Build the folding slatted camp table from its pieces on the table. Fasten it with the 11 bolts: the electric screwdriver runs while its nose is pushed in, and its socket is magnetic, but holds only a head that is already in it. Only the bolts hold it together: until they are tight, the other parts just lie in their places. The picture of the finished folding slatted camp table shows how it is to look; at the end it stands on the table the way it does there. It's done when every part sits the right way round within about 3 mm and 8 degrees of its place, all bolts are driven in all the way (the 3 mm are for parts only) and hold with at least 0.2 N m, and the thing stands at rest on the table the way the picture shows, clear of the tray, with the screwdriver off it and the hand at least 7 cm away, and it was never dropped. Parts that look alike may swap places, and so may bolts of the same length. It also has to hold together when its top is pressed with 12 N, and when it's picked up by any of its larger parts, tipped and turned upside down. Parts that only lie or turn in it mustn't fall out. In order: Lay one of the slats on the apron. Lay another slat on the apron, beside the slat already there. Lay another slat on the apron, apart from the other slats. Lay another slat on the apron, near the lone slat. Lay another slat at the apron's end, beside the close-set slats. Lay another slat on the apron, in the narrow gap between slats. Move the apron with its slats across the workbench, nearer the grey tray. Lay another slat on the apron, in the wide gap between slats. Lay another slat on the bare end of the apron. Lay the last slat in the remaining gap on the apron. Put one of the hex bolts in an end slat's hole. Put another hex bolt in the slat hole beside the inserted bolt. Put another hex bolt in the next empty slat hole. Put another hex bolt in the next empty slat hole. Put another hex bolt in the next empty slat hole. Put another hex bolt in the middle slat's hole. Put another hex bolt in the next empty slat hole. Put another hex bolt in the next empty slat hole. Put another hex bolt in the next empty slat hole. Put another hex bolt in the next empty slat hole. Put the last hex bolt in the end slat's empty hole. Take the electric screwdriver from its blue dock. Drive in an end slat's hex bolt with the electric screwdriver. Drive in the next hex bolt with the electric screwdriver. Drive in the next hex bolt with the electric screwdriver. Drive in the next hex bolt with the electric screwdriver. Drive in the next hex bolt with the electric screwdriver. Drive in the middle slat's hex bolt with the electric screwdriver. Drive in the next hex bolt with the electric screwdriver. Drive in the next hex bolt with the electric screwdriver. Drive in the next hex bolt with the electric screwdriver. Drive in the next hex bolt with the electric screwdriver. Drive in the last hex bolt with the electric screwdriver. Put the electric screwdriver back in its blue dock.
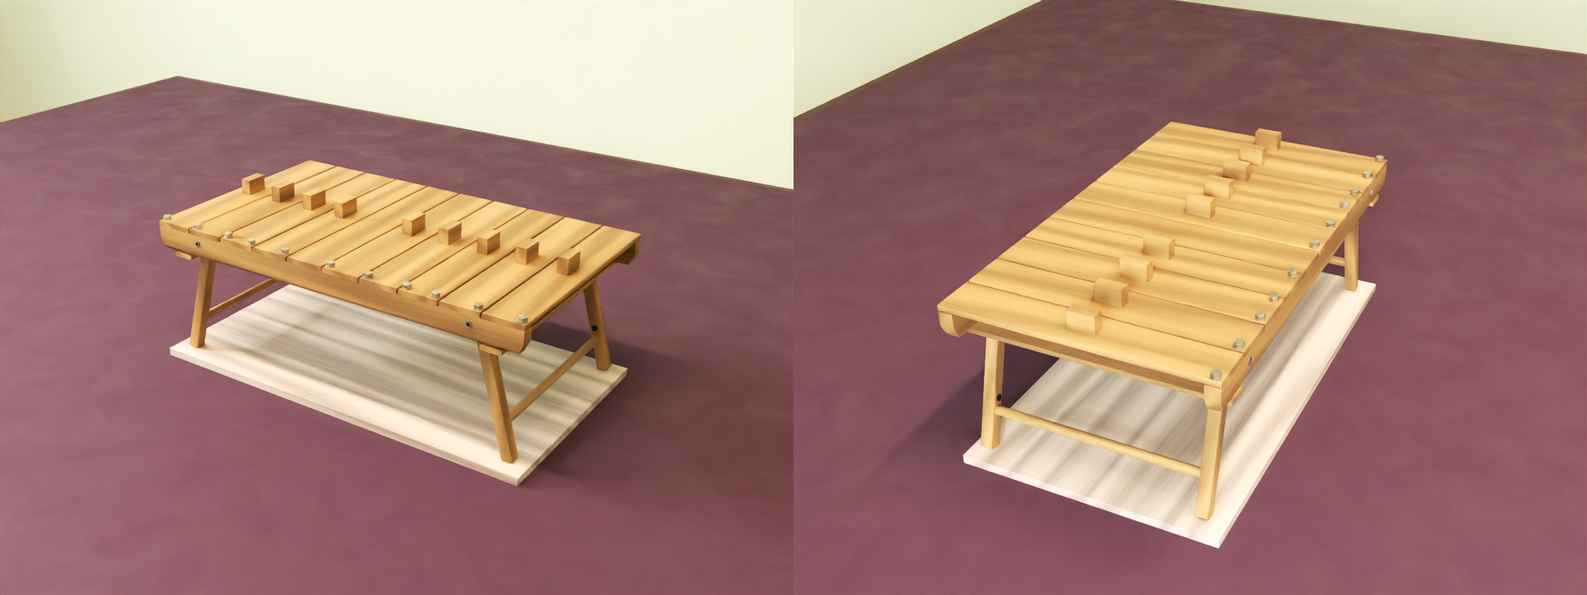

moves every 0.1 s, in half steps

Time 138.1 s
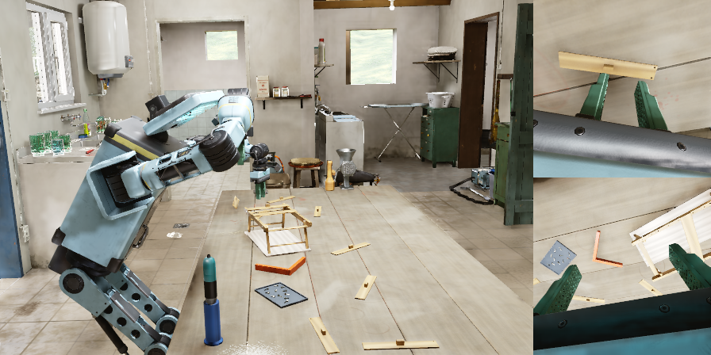C512 R475575686500600500499500600110e463555618 L487644824500600500458500409034e413583843

L491558547500484500500
L494542526500492500500
L498526508
L500512500
hold
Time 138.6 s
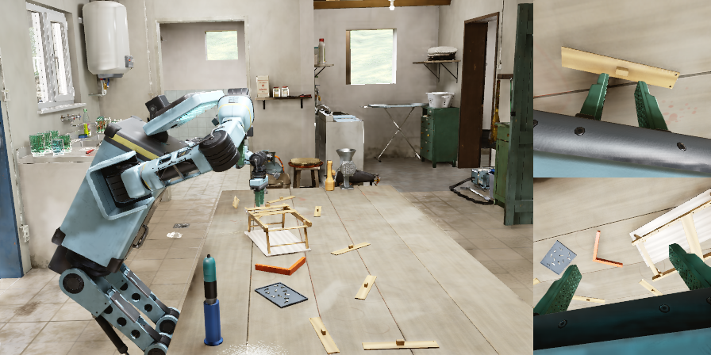C512 R475575686500600500499500600110e463555618 L486652829500600500463500407034e411585844

L500500500
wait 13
L500502500
L500510500
L499520502500498500503
L499532502
L500538500500500500495
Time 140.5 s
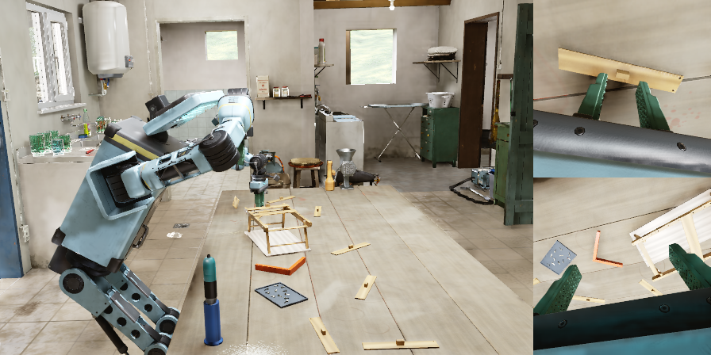C512 R475575686500600500499500600110e463555618 L485657829500600500464499407037e411586844

L500532500
L500524500
L499518502e504498500
L499516502
L500508500
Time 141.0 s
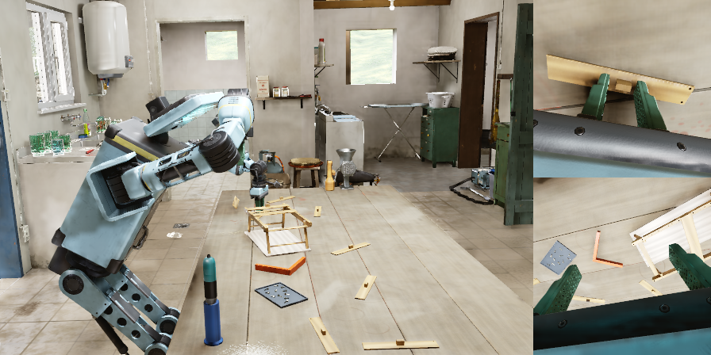C512 R475575686500600500499500600110e464556619 L485663829500600500464500407032e413587843

hold
hold
L500500500500500500468
hold
hold
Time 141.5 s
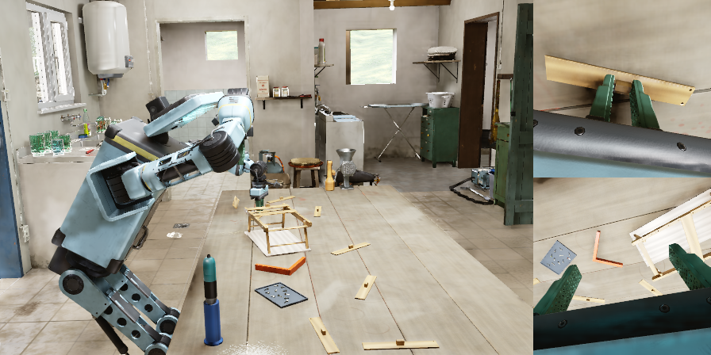C512 R475575686500600500499500600110e464556619 L485664829500600500464500407018e413588843

hold
hold
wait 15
L500492500
L501480498
L503460490500502500500
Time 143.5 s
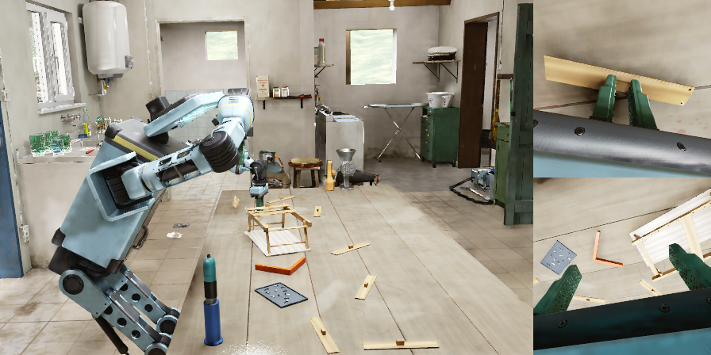C512 R475575686500600500499500600110e464556619 L486662829500600500464500407017e412587844

L503438479502506501500
L506424465502510501500
L508418451500516500500
L511418441499520502500
L511422436499522502500
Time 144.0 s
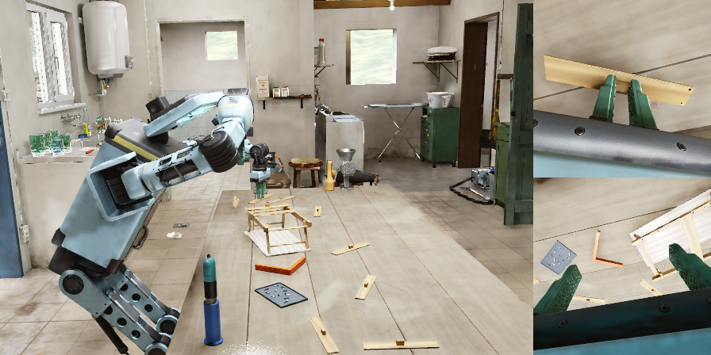C512 R475575686500600500499500600110e464556619 L488639817500600500451500413017e414583843

L512428428500524500500e536474486
L514438420500526500500
L516452412499530502500
L514470407499532502500
L514484402500534500500
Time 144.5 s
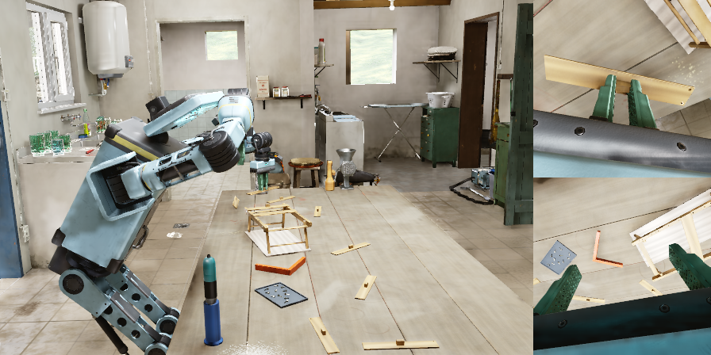C512 R475575686500600500499500600110e464556619 L491626796499600500431500427017e427578837

L515494400500534500500e558488463
L517498400500534500500
L519500396498534499500
L521500397497534501500
L521496401500532500500e560490440
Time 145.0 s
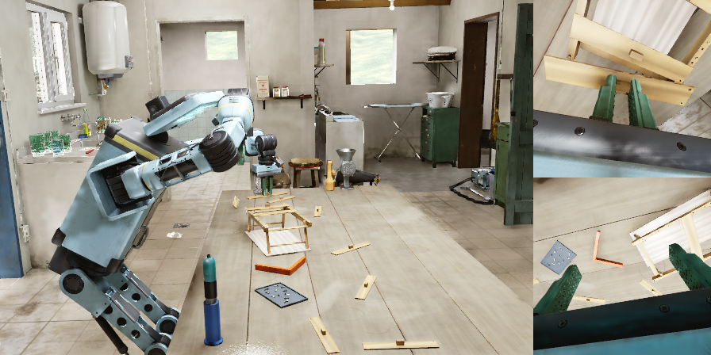C512 R475575686500600500499500600110e464555619 L496625765499600500410499457017e444576824

L518504416500528500500
L513516437498522499500
L507528463498512499500
L504528487500504500500
L502520496500502500500
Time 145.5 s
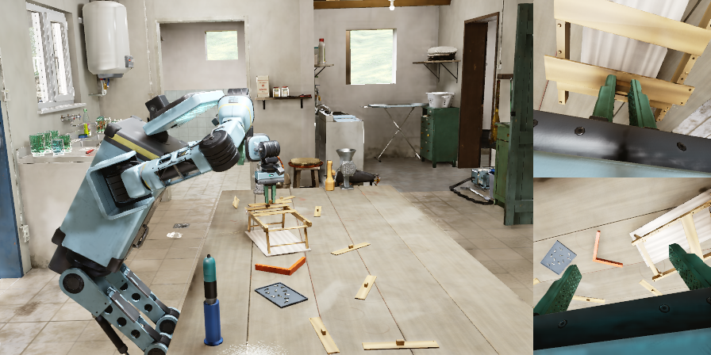C512 R475575686500600500499500600110e463555618 L498630753499600500405499469017e452577814

hold
hold
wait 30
L500502500
L500508500
L498516499
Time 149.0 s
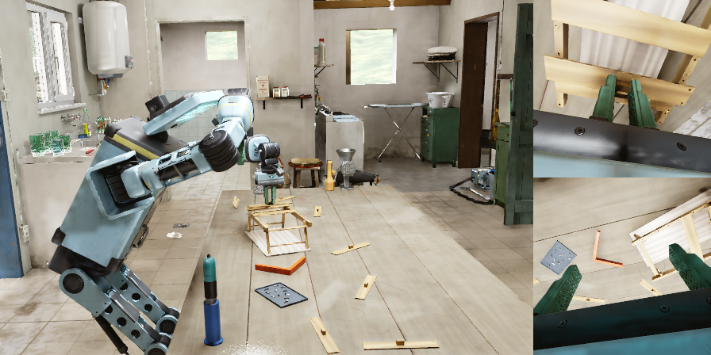C512 R475575686500600500499500600110e463555618 L498632752499600500405499470017e452578814

L498516499
L500514500
L500510500
L500508500
L500506500
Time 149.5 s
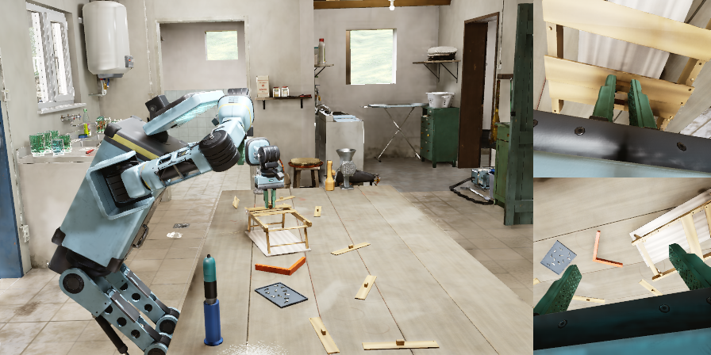C512 R475575686500600500499500600110e463555618 L498635752499600500405500470017e452580814

L500506500
L500506500
hold
hold
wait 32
L500502500500500500515
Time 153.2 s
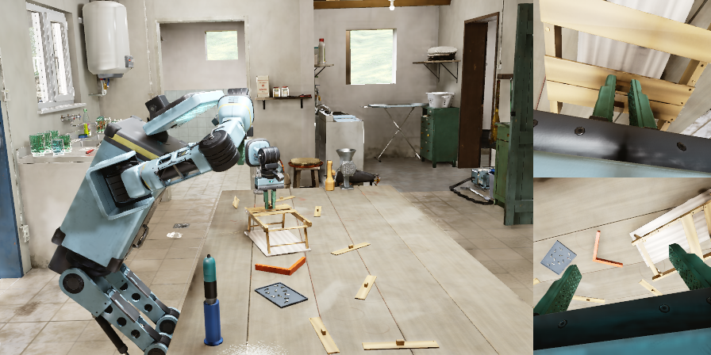C512 R475575686500600500499500600110e463555618 L498636752499600500405500470017e452580814

hold
L500500500
hold
hold
hold
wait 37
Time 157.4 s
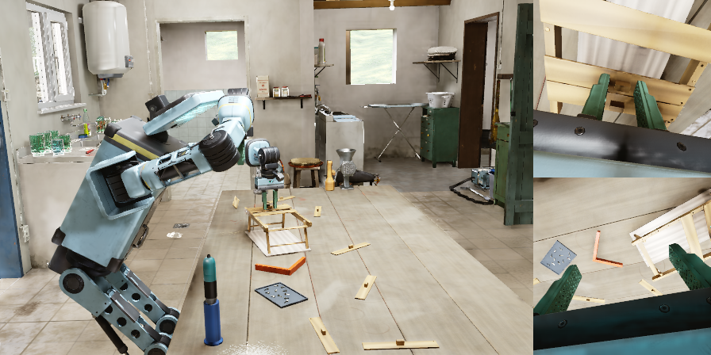C512 R475575686500600500499500600110e463555618 L498636752499600500405500470032e452580814

R499502497500502500500 L500496500
R497504492500508500500 L500486500
R495512482500518500500e488490474 L500472500
R491520469500530500500e474476452 L500454500e500474500
R489526455500540500500e464468436 L499446497500500500505
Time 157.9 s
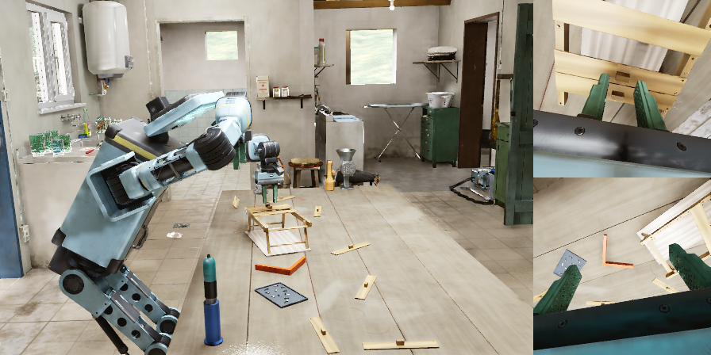C512 R474579681500600499517501599110e461553613 L498628752500600500405500470032e452577814

R485530444500550500500e459472429 L499456497
R485536439500556500500 L500476500
R487538438500556500500e468510433 L502492501500500500497
R489536439500554500500
R488532446500548500500
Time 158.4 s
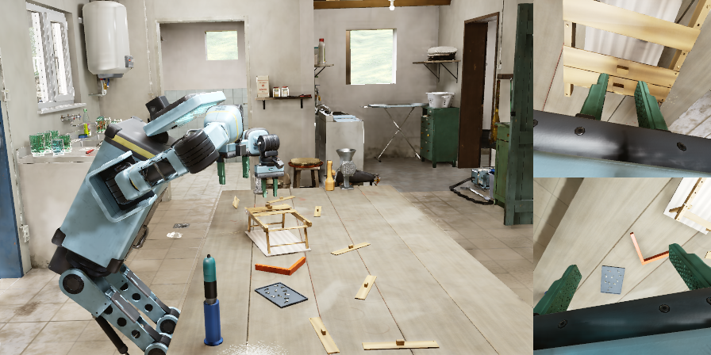C512 R469589664501600499563500578110e450552594 L498624752500600500405500470034e452574814

R490526457500538500500
R493516472500526500500
R497510483499516502500
hold
hold
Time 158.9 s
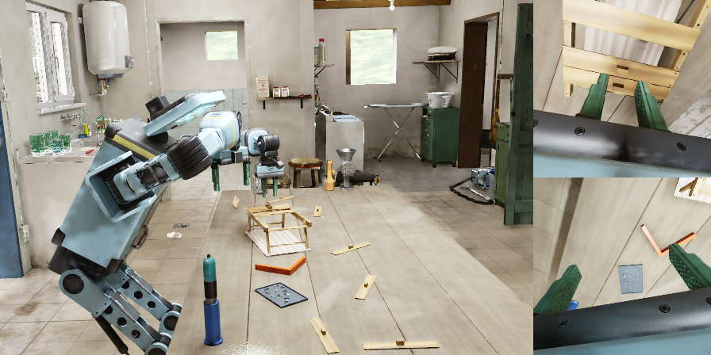C512 R468592659500600499576501565110e446554587 L498624752500600500405500470034e452574814

hold
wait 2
B505500500
B515502500
B528503500
B541504500
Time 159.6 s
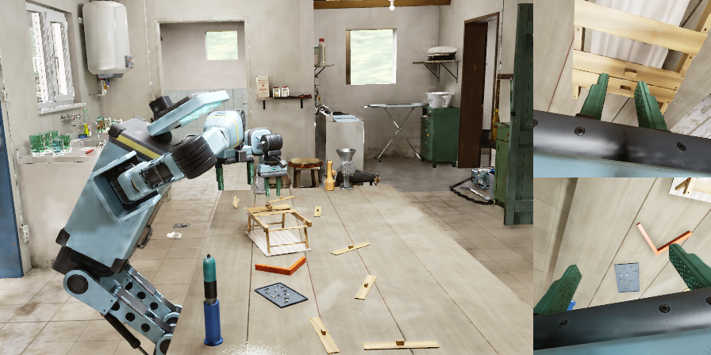C512 R473592659500600499576500565110e453554588 L504623753500600500405500470034e458574814

B551505501
B557506501
B560507500
B560507500
B556506501
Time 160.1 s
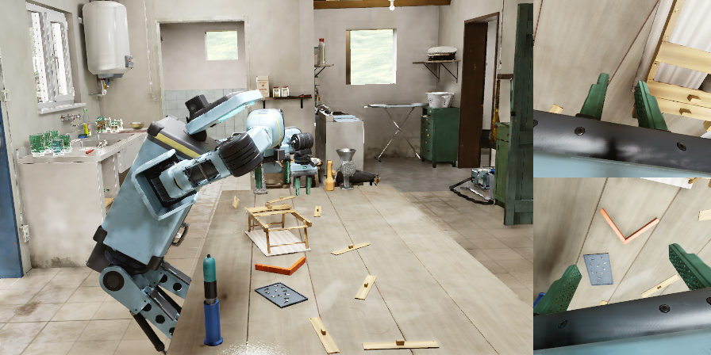C512 R506592664500600499576501565110e484554592 L535624757500600500405500470034e489574818

B549505501
B539504500
B528503500
B515501500
hold
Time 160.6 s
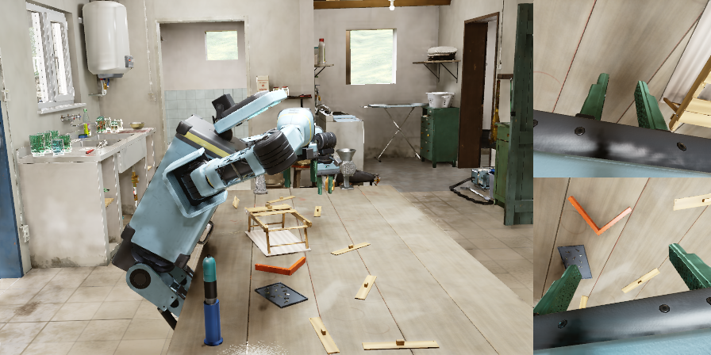C512 R526592666500600499576501565110e504554595 L555624760499600500405499470034e509574821

hold
hold
hold
hold
hold
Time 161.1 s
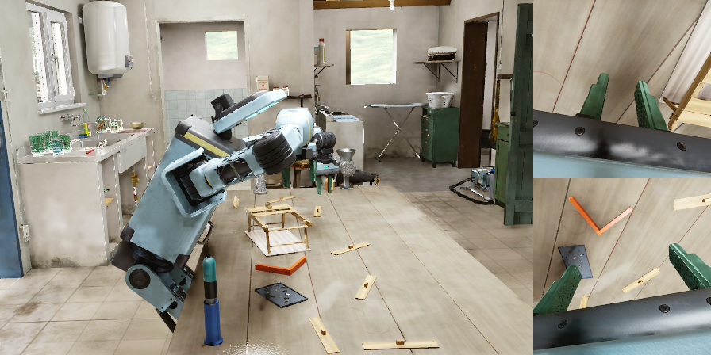C512 R525592666500600499576501565110e503554594 L555624759500600500405500470034e508574821

hold
hold
hold
hold
hold
L501500498
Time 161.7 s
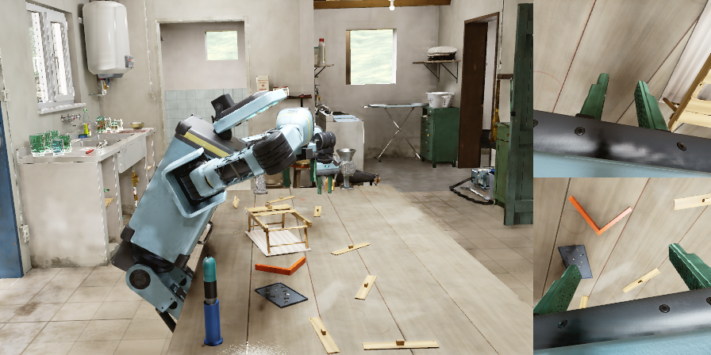C512 R525592666500600499576501565110e503554594 L555624759500600500405500470034e508574821

L503504490500498500500
L508510479500496500500
L516518457500492500500
L525526439500490500500
L529532425500488500500
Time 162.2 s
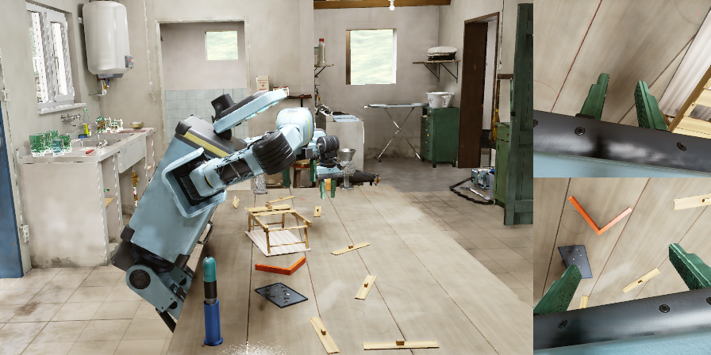C512 R525592666500600499576501565110e503554594 L558627750499600500406500465034e514575813

L531536417500484500500
L528538414501484498500
L528538414499486497500
L528538414498486499500
L528536414500484500500
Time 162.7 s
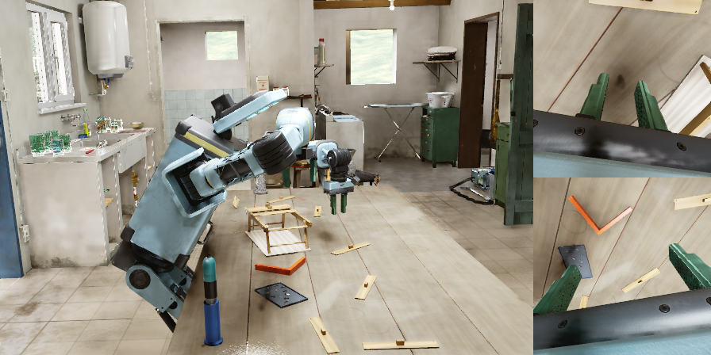C512 R525592666500600499576501565110e503554594 L566638727499600500413499452034e523581791

L529536412501484498500
L530536415499486497500
L525540430499488497500
L519540447501490498500
L512536470
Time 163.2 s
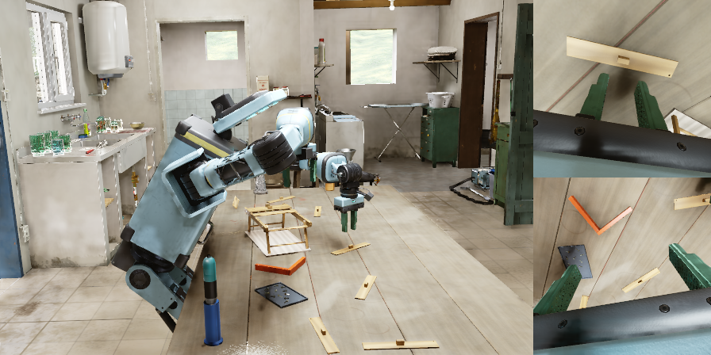C512 R525592666500600499576501565110e503554594 L572648706500600501420500441034e525587766

L507526490
L504514502498500499500
hold
hold
hold
hold
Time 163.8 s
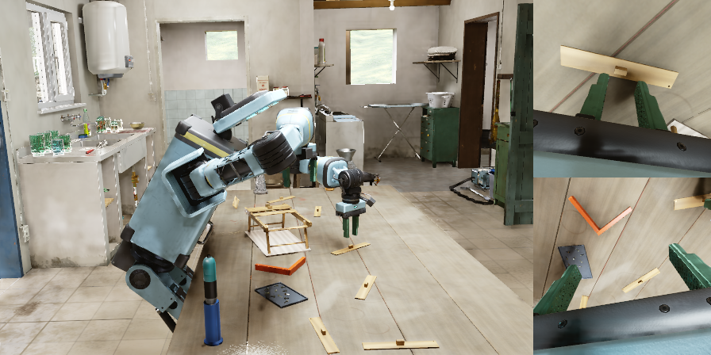C512 R525592666500600499576501565110e503554594 L573652705500600500420500440034e524589764

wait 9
L500502500
L502510501
L503520499500500500503
L503530499
L502536501500500500495
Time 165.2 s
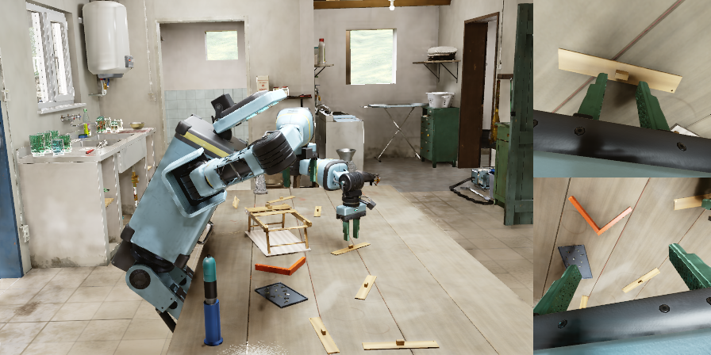C512 R525592666500600499576501565110e503554594 L573656705500600500420500440037e524591763

L500534500
L500526500
L500520500
L500516500
L500510500
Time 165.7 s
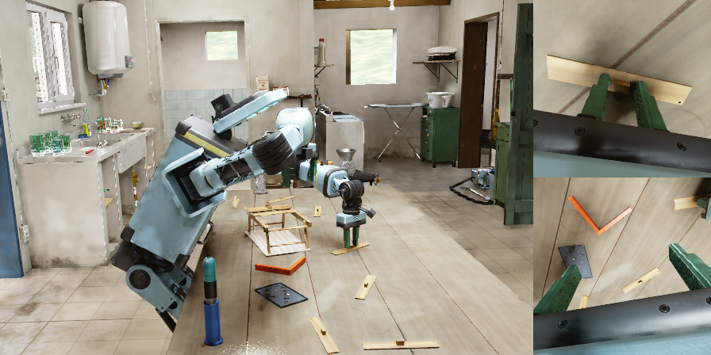C512 R525592666500600499576501565110e503554594 L573663705500600500420500440032e523595762

hold
hold
L500500500500500500468
hold
hold
